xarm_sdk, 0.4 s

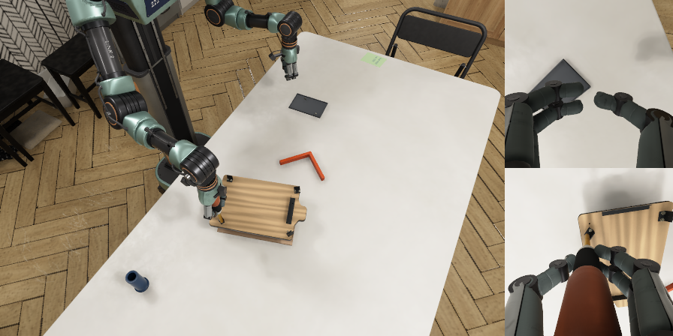R 542 -430 204, 1 5 -100, -24 97 5, 18, tips 0 -22 145, 12 14 146, -12 13 146. L 423 254 135, 0 1 -100, -76 66 0, 11, tips 0 14 130, 12 -14 131, -12 -14 131. Base. Camera 909 -742 1088, -32 45 -83, 85 52 -5
right.set_servo_cartesian([542.5, -429.8, 204.4, 177.4, 1.1, -166.1])
right.set_gripper_position(124)
right.move_thumb(0.0, -21.8, 144.7)
right.move_index(11.5, 14.5, 146.3)
right.move_middle(-11.5, 12.8, 145.8)
left.set_servo_cartesian([423.0, 253.6, 135.1, 179.7, 0.2, -131.0])
left.set_gripper_position(74)
left.move_thumb(0.0, 14.4, 129.8)
left.move_index(11.5, -13.7, 131.0)
left.move_middle(-11.5, -13.7, 130.8)
base.move(0.0, 0.0, 0.0)

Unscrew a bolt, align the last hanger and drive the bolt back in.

right.set_servo_cartesian([538.1, -433.0, 205.1, 177.6, 1.9, -166.0])
right.set_gripper_position(26)
right.move_thumb(0.0, 9.4, 129.5)
right.move_index(11.5, -10.5, 133.5)
right.move_middle(-11.5, -13.0, 132.8)
left.set_servo_cartesian([422.8, 253.8, 135.0, 179.7, 0.2, -131.0])
left.set_gripper_position(72)
left.move_index(11.5, -13.8, 131.0)
left.move_middle(-11.5, -13.1, 131.1)
base.move(0.0, -0.1, 0.0)
